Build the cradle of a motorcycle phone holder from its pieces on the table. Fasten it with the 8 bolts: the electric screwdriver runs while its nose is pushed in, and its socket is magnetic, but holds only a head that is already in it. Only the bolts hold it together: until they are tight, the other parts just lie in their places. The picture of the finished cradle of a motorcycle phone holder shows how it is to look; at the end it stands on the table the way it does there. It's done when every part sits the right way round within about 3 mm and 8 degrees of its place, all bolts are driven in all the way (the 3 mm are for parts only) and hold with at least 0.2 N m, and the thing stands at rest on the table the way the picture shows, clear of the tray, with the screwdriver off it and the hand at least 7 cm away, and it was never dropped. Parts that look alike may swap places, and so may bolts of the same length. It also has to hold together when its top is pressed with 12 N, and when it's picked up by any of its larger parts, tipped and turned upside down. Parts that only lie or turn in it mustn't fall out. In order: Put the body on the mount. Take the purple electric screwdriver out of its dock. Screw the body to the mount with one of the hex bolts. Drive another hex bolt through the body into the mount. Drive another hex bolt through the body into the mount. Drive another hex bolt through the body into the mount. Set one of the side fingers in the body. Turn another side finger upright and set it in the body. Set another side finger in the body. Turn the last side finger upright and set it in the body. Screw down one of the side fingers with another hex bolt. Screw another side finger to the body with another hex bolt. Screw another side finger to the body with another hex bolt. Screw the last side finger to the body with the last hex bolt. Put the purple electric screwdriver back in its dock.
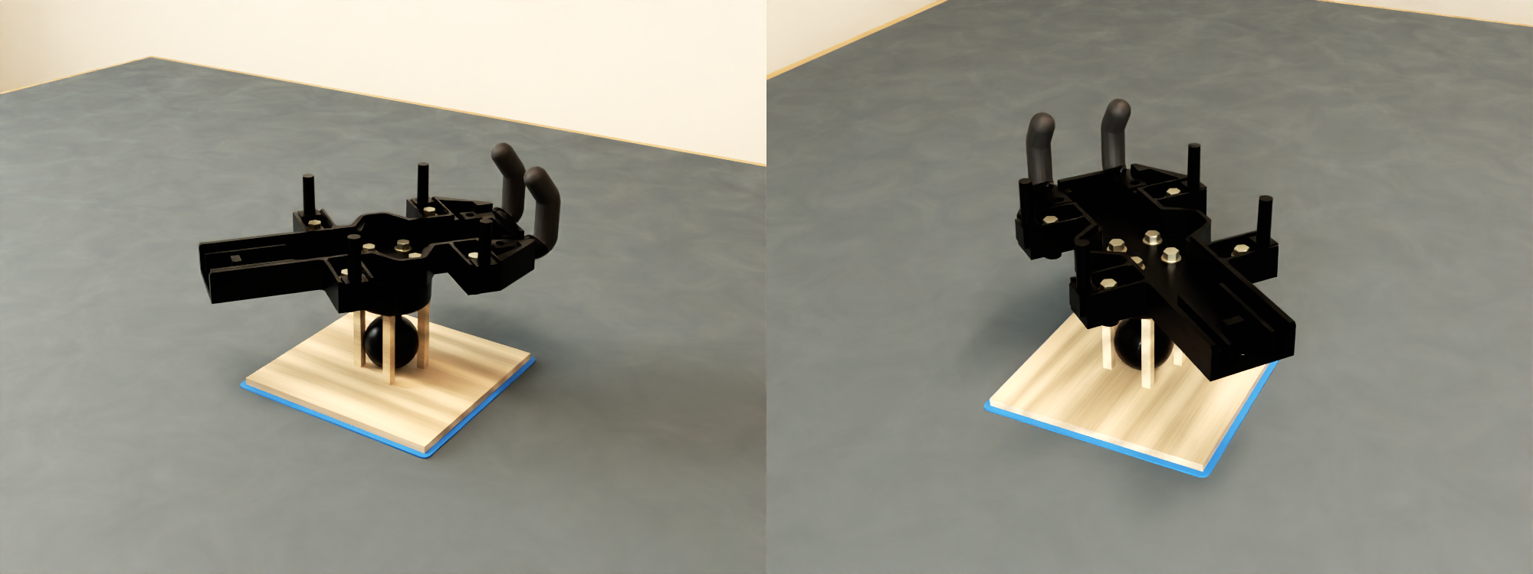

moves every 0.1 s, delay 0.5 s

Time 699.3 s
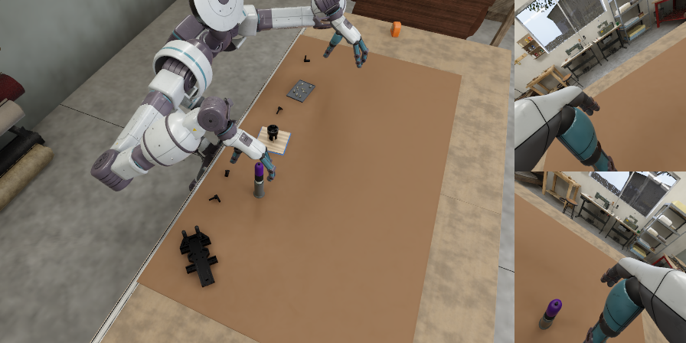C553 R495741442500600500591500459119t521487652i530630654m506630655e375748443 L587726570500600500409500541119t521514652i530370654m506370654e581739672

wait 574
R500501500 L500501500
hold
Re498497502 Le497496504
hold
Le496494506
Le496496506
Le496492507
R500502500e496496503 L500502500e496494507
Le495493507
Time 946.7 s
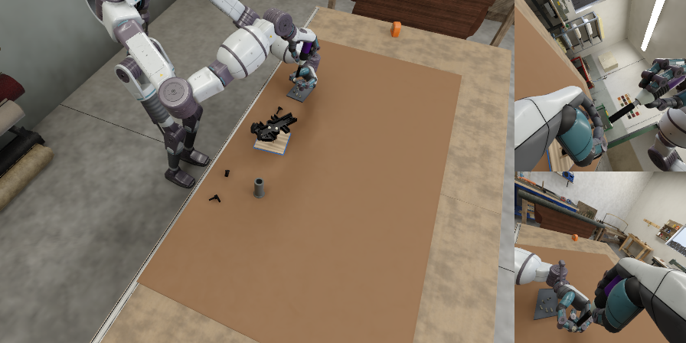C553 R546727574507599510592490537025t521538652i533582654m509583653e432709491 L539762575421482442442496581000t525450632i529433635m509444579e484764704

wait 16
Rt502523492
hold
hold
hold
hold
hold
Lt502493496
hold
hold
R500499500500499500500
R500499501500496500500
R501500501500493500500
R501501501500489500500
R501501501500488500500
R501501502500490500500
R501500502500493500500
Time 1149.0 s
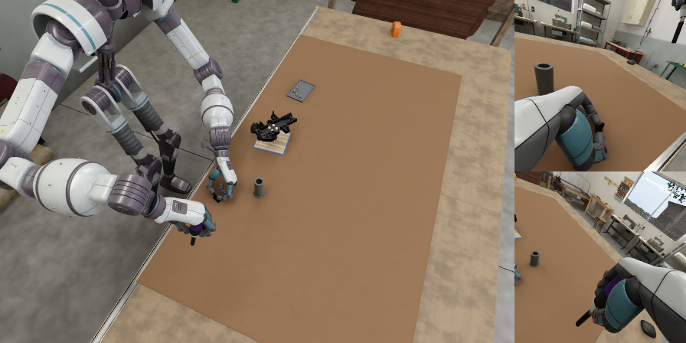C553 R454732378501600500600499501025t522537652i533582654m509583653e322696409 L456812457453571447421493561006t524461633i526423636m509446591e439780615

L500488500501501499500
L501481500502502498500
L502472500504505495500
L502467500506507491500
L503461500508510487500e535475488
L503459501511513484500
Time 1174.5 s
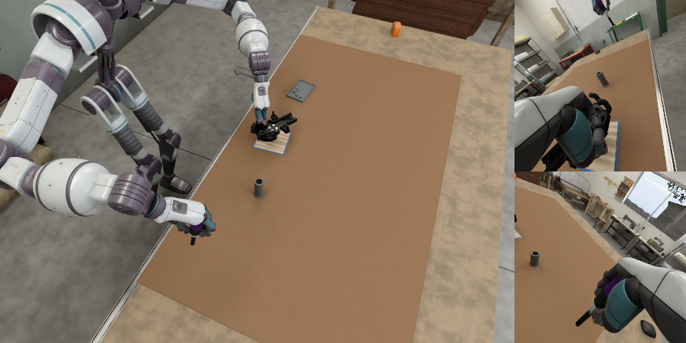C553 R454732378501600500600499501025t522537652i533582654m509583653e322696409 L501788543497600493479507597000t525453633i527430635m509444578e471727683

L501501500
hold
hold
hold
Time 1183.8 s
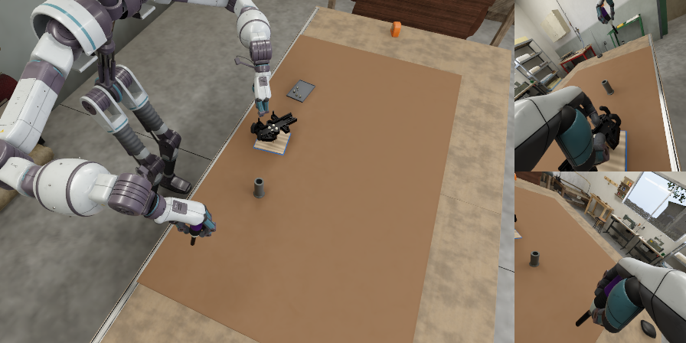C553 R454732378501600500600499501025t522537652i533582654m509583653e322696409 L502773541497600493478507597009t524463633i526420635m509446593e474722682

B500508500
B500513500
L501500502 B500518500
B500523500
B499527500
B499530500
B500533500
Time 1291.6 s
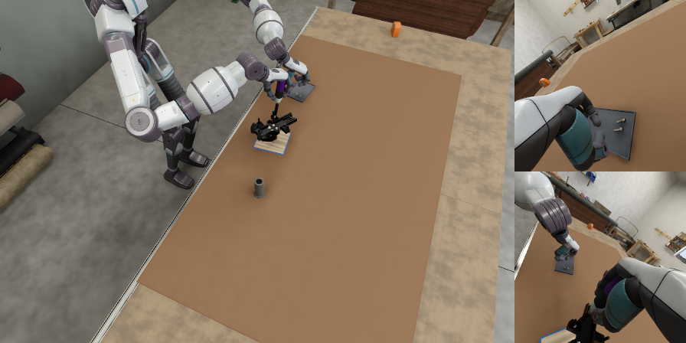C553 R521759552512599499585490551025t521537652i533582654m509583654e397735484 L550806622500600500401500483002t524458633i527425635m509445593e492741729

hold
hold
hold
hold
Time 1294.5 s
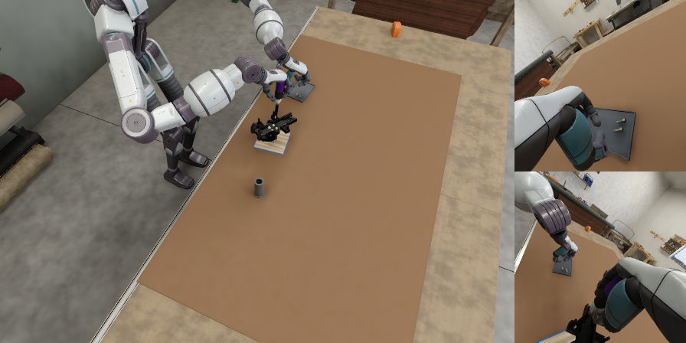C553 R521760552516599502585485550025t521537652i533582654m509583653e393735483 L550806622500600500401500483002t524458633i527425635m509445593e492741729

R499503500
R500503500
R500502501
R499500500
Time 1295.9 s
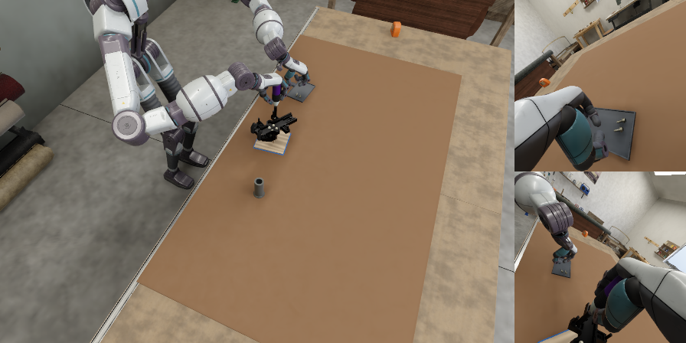C553 R518762550523597506584477550025t521537652i533582654m509583653e385737482 L550806622500600500401500483002t524458633i527425635m509445593e492741729

hold
R500500500
R500503500
R500507500
R499509500
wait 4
R500505499
R501505499
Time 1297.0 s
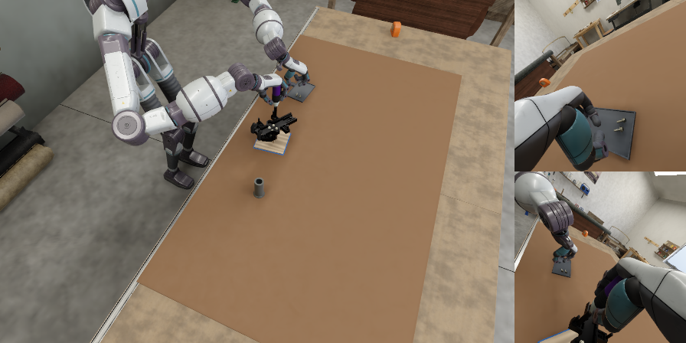C553 R518763550523597506584477550025t521537652i533582654m509583653e385737482 L549806622500600500401500483002t524458633i527425635m509445593e492741729

R501505500i498489497
hold
R500505500
hold
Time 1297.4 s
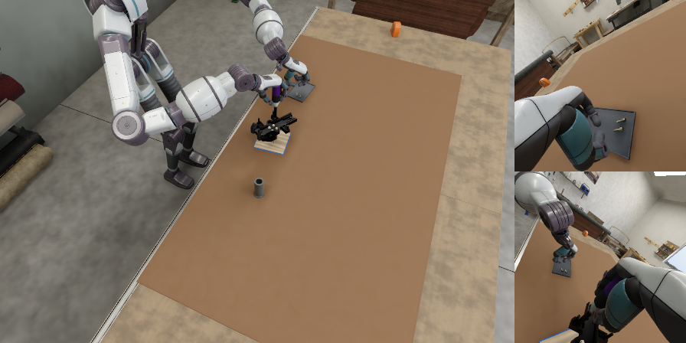C553 R518763550523597506584477550025t521537652i533582654m509583653e385738482 L549806622500600500401500483002t524458633i527425635m509445593e492741729

R500505500
hold
hold
Re497515510
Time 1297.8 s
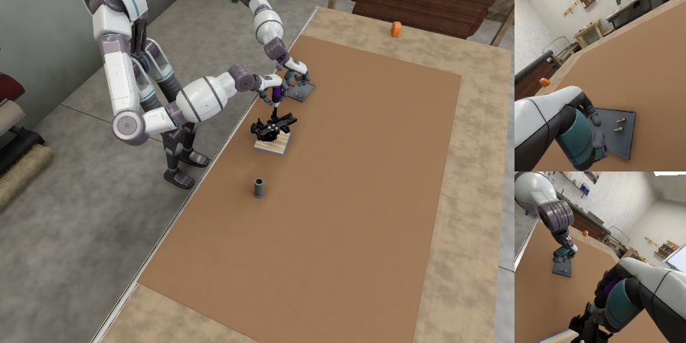C553 R518764550523597506584477550025t521537652i533582654m509583653e385738482 L549806622500600500401500483002t524458633i527425635m509445593e492741729

R500505500
hold
L500502498498500500500
L501503495496500500500
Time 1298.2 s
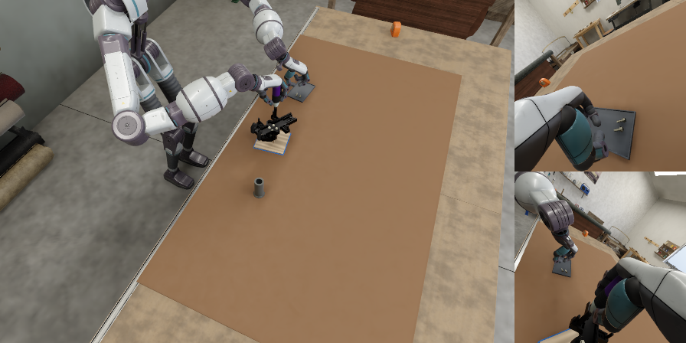C553 R518764550523597506584477550025t521537652i533582654m509583653e385738482 L549806622500600500401500483002t524458633i527425635m509445593e492741729

L501505492493500500500
R500505500 L502507489491500499500
L501510488490499499500
L501511488490499499500
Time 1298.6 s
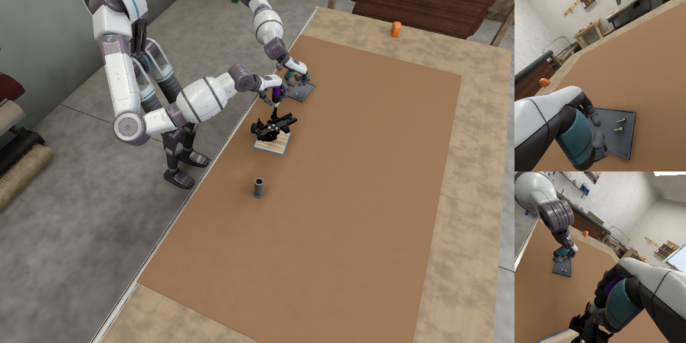C553 R518764550523597506584477550025t521537652i533582654m509583653e385741485 L549806622500600500401500483002t524458633i527425635m509445593e492741729

L501511491493500500500
R500505500 L500511496496500500500
L501509499
L500508500
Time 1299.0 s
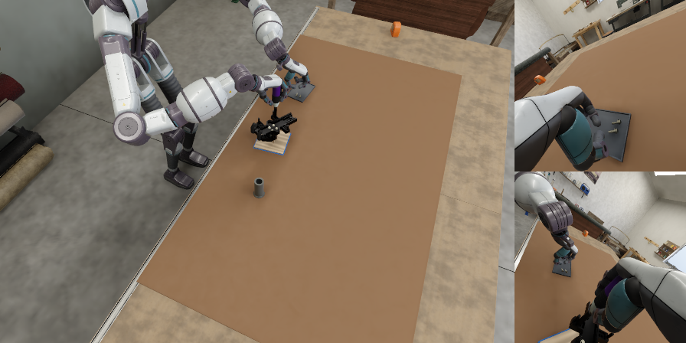C553 R518764550523597506584477550025t521537652i533582654m509583653e385741485 L550808619501600492401499483002t524458633i527425635m509445593e490742730

R500505500 L500506500
L500505500
hold
hold
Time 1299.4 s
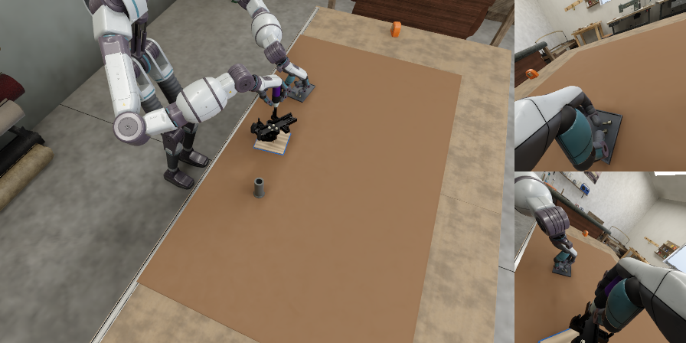C553 R518764550523597506584477550025t521537652i533582654m509583653e385741485 L550812615501598482402498483002t524458633i527425635m509445593e488745730

R500505500
hold
R500505500t507523493i499492498m500487495
Rt509523493
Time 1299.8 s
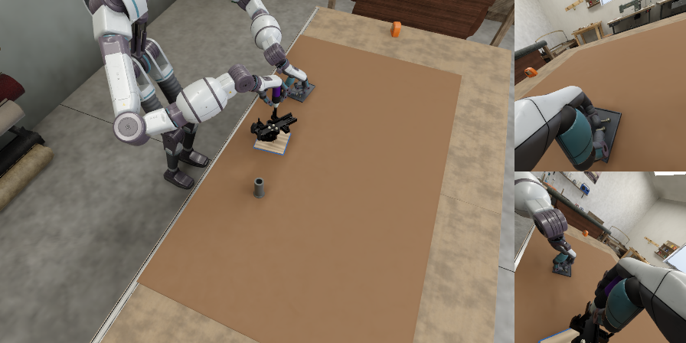C553 R518765550523597506584477550025t521537652i533582654m509583653e385741485 L550815615501598482402498483002t524458633i527425635m509445593e487746730

R500505500i498491497
L500502500i500499501
Ri498490497 L500503500t500498501i500501501
Lt500498500i500502500
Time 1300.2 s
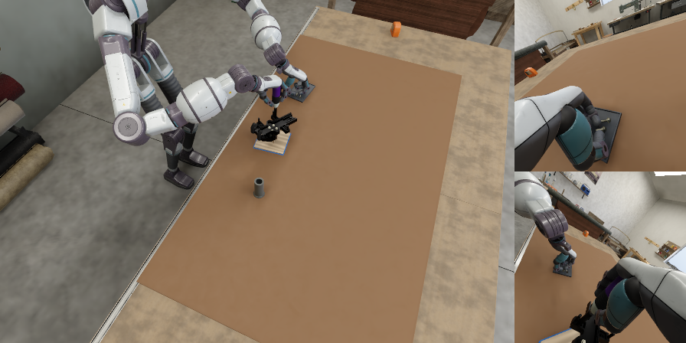C553 R518765550523597506583477550025t516537652i533580653m509584654e385741485 L550815615502598481402498483002t524458633i527426635m509445593e487746730

R500506500 Lt500495498i501505498m500500497
Lt501491496i502509496m500501496
Lm500500496
Lt501494498i501505498m500500496
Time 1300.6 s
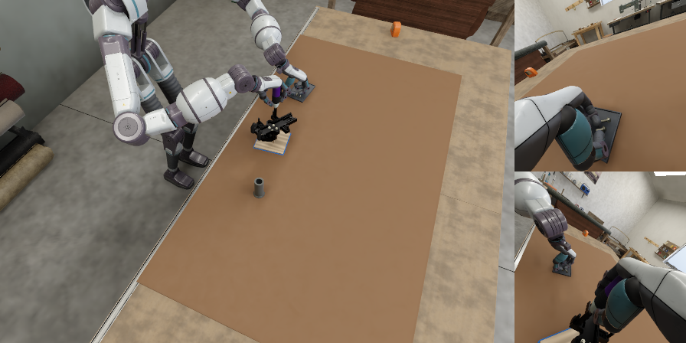C553 R518765550523597506584477550025t520537652i533582653m510584653e384741485 L550815615502598481402498483002t524458633i527426635m509445593e487746730

Li500505498m500500496
Rt505523492 L501502500t500497500i500503499m500500496
Lt500500501i500501500m500500496
Lt500501501i500500501m500500498
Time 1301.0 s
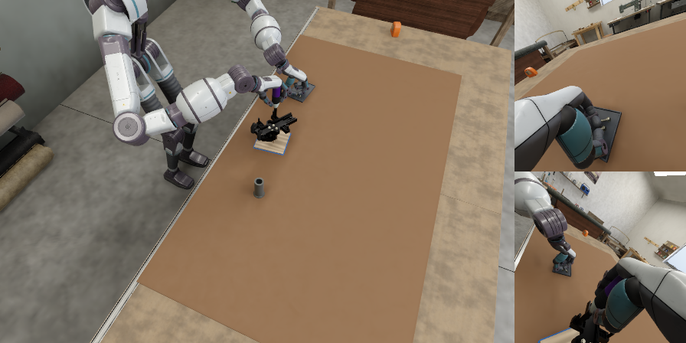C553 R518765550523597506584477550025t520537652i532582653m510584653e384741485 L550815615501598482402498483000t525452631i528431633m509446590e487746730

R500505501 Lm500500501
Lt500499500i500501500m500500503
Lt500498500
L500500500i500502500m500500501
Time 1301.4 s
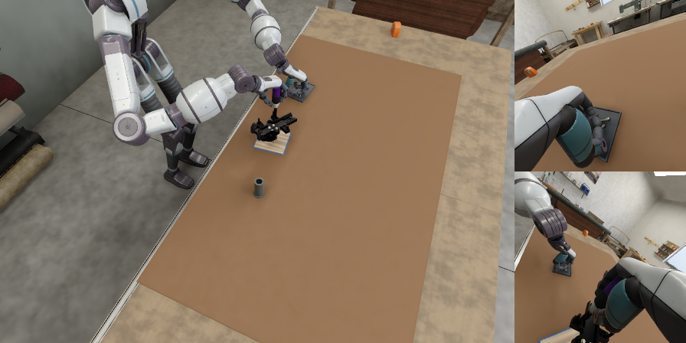C553 R518765550523597506584477550025t521537652i532582653m510584653e384741485 L550815615501598481402498483000t525451631i528432633m509446585e487746730

L500497500t500497499i500502499m500500499
L500492500t500496499i500504498e504495502
L500489500i501504498m500500498
L500492500t501496499i501505498
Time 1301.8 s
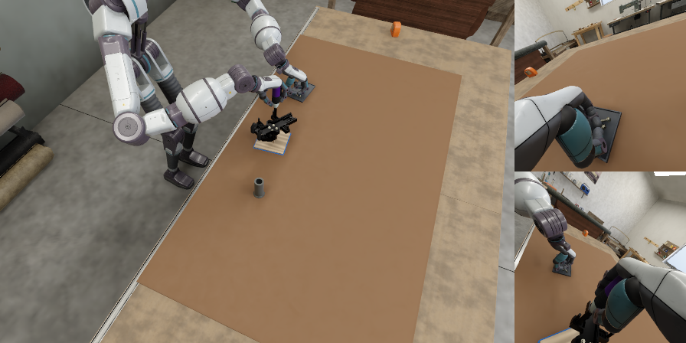C553 R518765550523597506584477550025t521537652i532582653m510584653e384741485 L550815615502598481402498483000t525452631i528432634m509446584e487746730

L501497500t501495498m500499498
Lt501494498i501506497m500499498
Lt501493497i501507496
Lm500500498
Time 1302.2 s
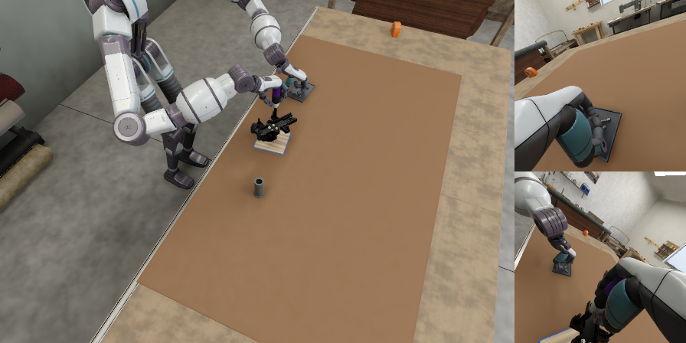C553 R518765550523597506584477550025t521537652i532582653m510584653e384742485 L550814615501598481402498483000t524451632i528432634m509446585e487746730

Lt501493496i502508495m500500498
Rm499487495 Lt501492496i502509495m500500498
hold
Lm500500499
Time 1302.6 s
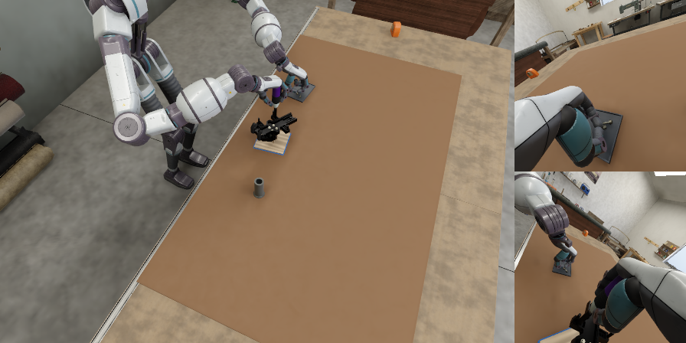C553 R518765550523597506584477550025t521537652i532582653m510584653e384742485 L550812615501598481402498483000t525450632i528432635m509445582e488745731

Rt505523492
hold
hold
hold
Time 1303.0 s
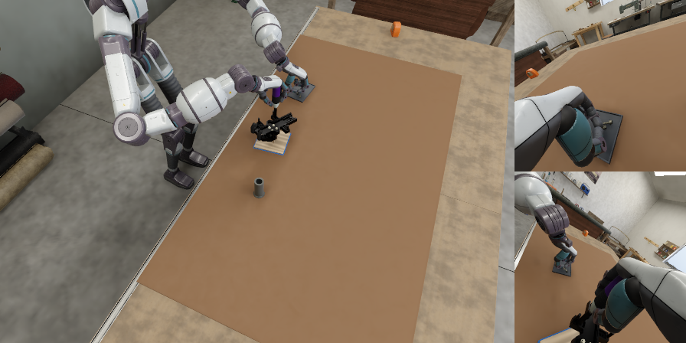C553 R518765550523597506584477550025t521537652i532582653m510584653e384742485 L550812615501598481402498483000t525450632i528432635m509445580e488745731

Rt505523493
hold
hold
hold
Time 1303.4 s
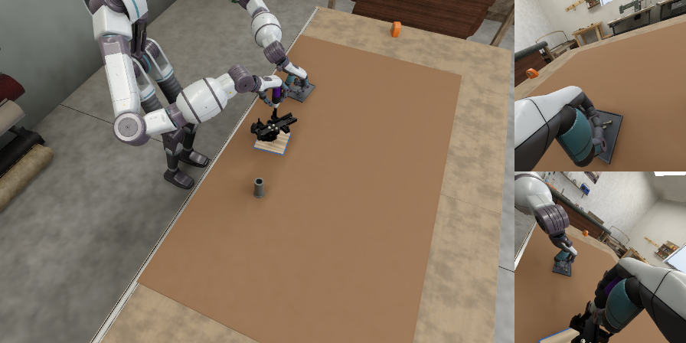C553 R518765550523597506584477550025t521537652i532582653m509583653e384742485 L550812615501598481402498483000t525450632i528432635m509445579e488745731

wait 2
R500503501
R500500501
R500496501
R500494501
R500490501i499490497
R499485500
R499484500
R499491500t502523492
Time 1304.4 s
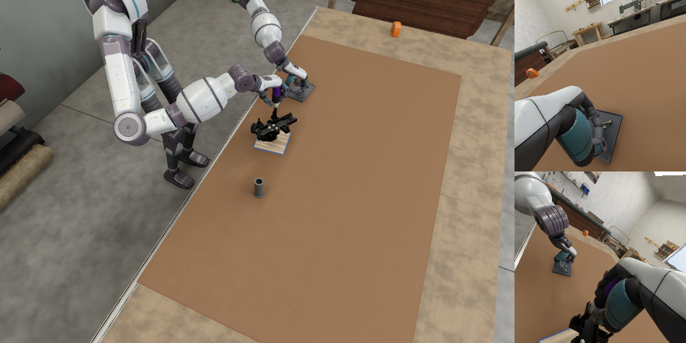C553 R518764550523597506584477550025t522537652i532582653m509583653e385741485 L550812615501598482402498483000t525450632i528432635m509445579e488745731

R500496500
R500499500
hold
hold
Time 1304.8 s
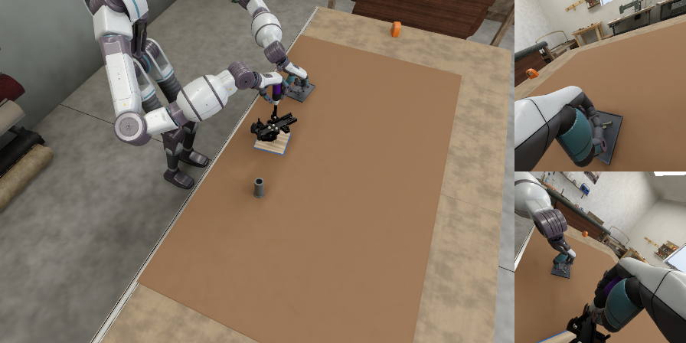C553 R518760550523597506584477550025t524537652i533583654m509583653e386740484 L550811615501598481402498483000t525450632i528432635m509445579e488745731

hold
Rt501522492
hold
hold
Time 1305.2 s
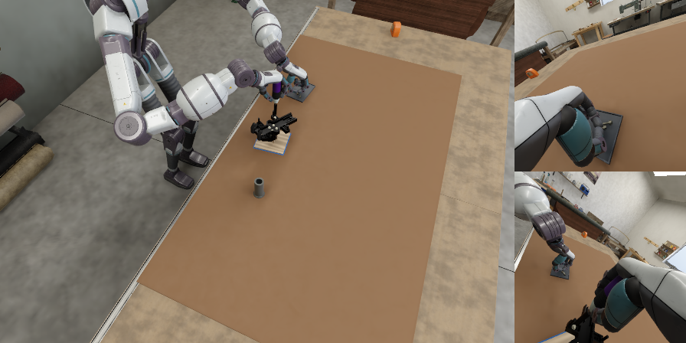C553 R518759550523597506584477550025t523537652i533583654m509583653e386739484 L550812615501598482402498483000t525450632i528432635m509445579e488745731

hold
hold
hold
hold
hold
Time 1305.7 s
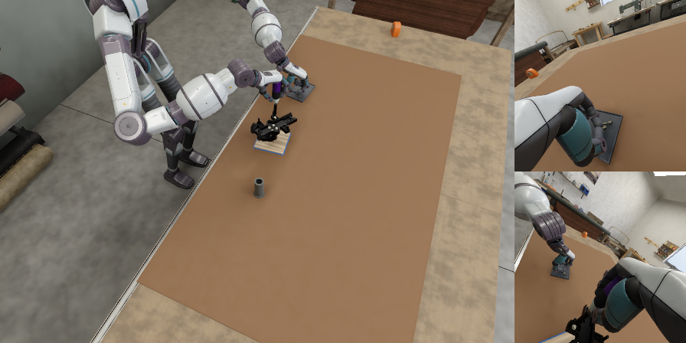C553 R518759550523597506584477550025t523537652i533583654m509583653e386739484 L550812615501598482402498483000t525450632i528432635m509445579e488745731

hold
hold
hold
Rt501522492
hold
hold
hold
Rt501523493
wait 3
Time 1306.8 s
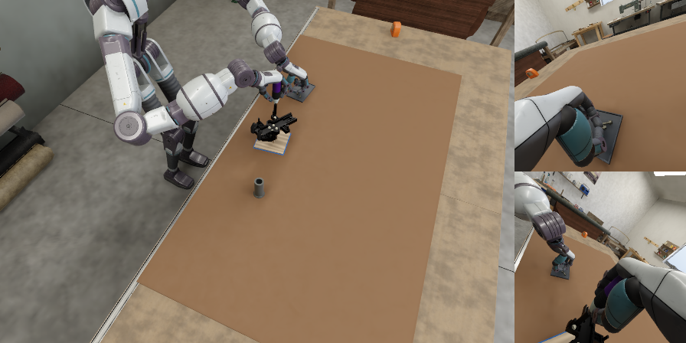C553 R518759550523597506584477550025t523537652i533583654m509583653e386739484 L550812615501598482402498483000t525450632i528432635m509445579e488745731

hold
hold
Rt501523492
hold
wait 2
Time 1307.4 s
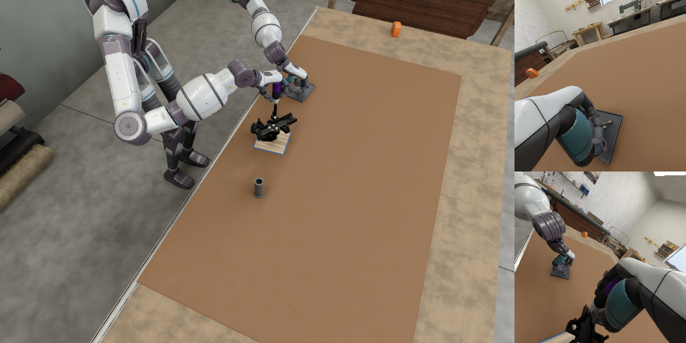C553 R518759550523597506584477550025t522537652i533583654m509583653e386739484 L550812615501598482402498483000t525450632i528432635m509445579e488745731

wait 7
Lt502493497
Rt500522492
hold
hold
hold
Ri499490498
hold
Rt501523493
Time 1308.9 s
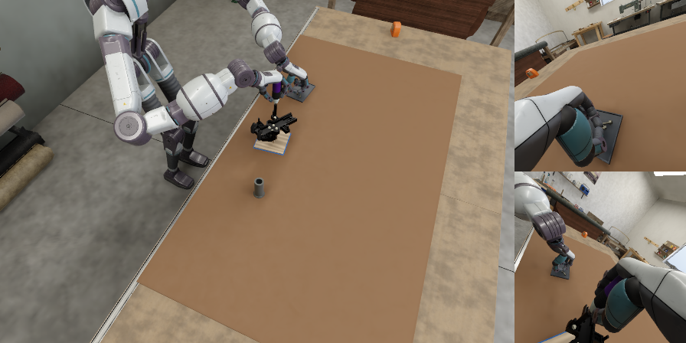C553 R518759550523597506584477550025t522537652i533583653m509583653e386739484 L550812615501598482402498483000t525450632i528433635m509445579e488745731

hold
hold
Rt502523492
hold
hold
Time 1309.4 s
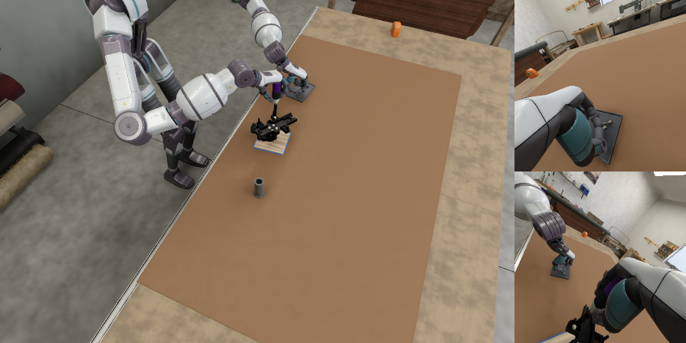C553 R518759550523597506584477550025t521537652i533582654m509583653e386739484 L550812615501598482402498483000t525451632i528433635m509445579e488745731

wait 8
R500498500 L500499500499501500500
R502494501 L500496500498504500500
R504489503501501501500 L500492501496507501500
R506483505 L500486501493513502500
R508479507500501502500 L501481500491518503500
R510472510500501502500 L500475494488523503500
R512469512500502502500 L499473487486526504500e505470521
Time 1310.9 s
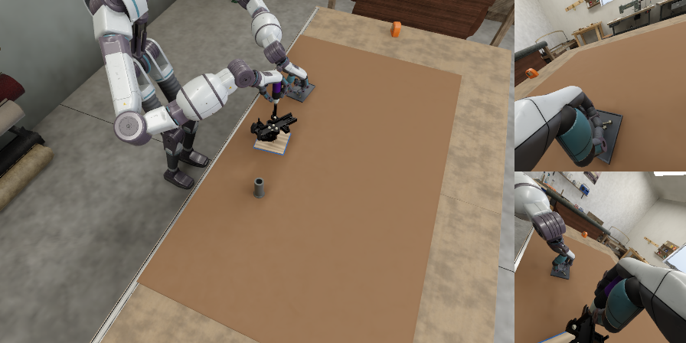C553 R518759550523597506584477550025t521537652i533582654m509583653e386739484 L550812615501598481401498483000t525451632i528433635m509445579e488745731

R514469513500502502500 L498473481486527504500
R516472514501502503500 L498473477485527504500
R517477515501502503500 L495476475486526505500
R519477516500502502500 L496476475486524505500
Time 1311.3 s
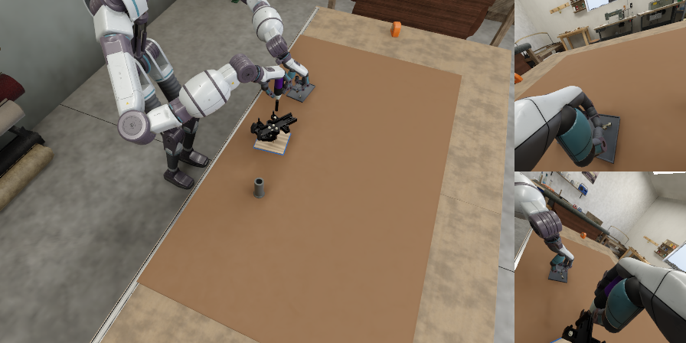C553 R520753551521597506585478549025t521537652i533582654m509583653e391738484 L550807615495596474400495500000t525451632i528433635m509445579e487739738

R520477517500502502500 L496477473485521506500e510501487
R520478518 L496478473484519509500e505515481
R521479519500501502500 L494481472482515513500
R522477518500502502500 L495479470481511517500
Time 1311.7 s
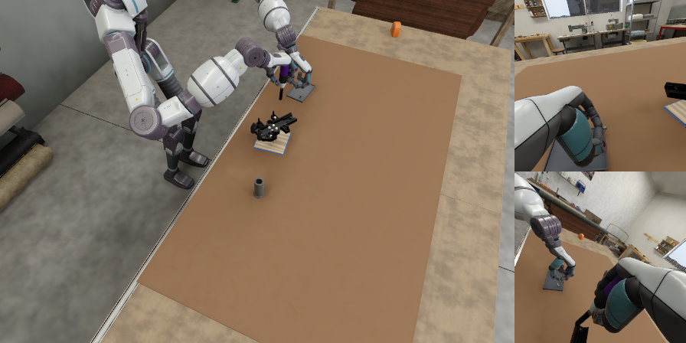C553 R526741557518598507587481546025t521537652i533582654m509583653e403734487 L548796607479590462407494537000t525451632i528433635m509445579e491729743

R520479518501502502500 L494482470480507521500
R518482517501502502500 L493484470480505523500
R515488513500502502500 L493484472480504524500
R511495509500502502500 L493483476480503524500
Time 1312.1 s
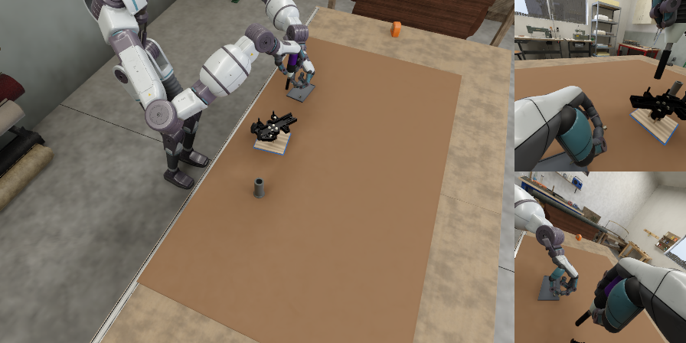C553 R534733564515599507588484544025t521537652i533582654m509583653e417731491 L545787596459579455424497564000t525450632i528433635m509445579e495728738

R507504505501502502500t503523492 L495483482481503524500
R504508502 L496482488481503524500e488527470
R501509501500501500500 L498482494482503522500
R500506501500501500500i499490497 L499485497485503519500
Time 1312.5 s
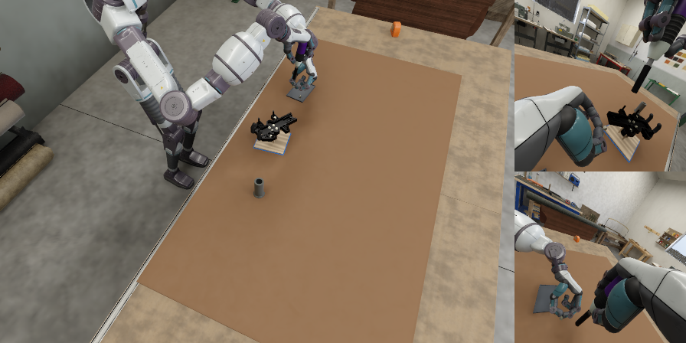C553 R542725571511599507590487542025t521537652i533582654m509583653e430726498 L542778584436551443433497574000t525450632i528433635m509445579e494741726

L499488499489502515500
L499492500492502510500e490514486
R499499500 L499496500496501505500
hold
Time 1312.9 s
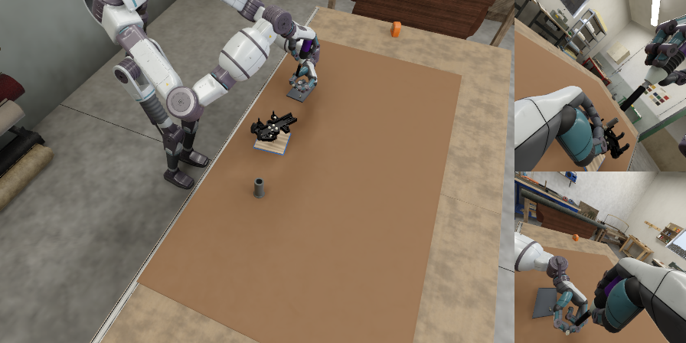C553 R545725574508599508591489539025t522537652i533582654m509583653e434725501 L540770576423517438437496577000t525450632i528433635m509445579e490753713

L500500500499500501500
hold
hold
L500499500
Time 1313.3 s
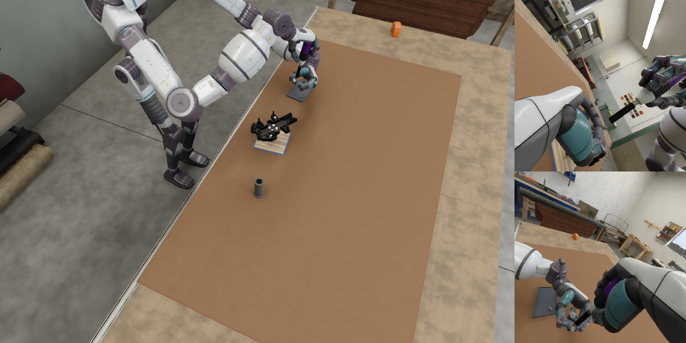C553 R546727574508599508592490538025t522537652i534582654m509583653e434726501 L540763575421485441441496581000t525450632i528433635m509445579e485760706

hold
hold
Rt502523492
hold
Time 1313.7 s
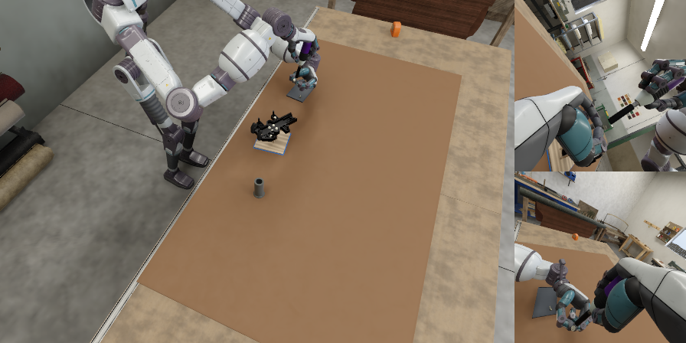C553 R545727574508599508592490538025t522537652i534582654m509583653e433726501 L539762575421482442441496581000t525450632i528433635m509445579e485761704

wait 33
Rm499488496
hold
hold
hold
hold
hold
Rt501523492 Lt501493497
hold
hold
hold
hold
hold
hold
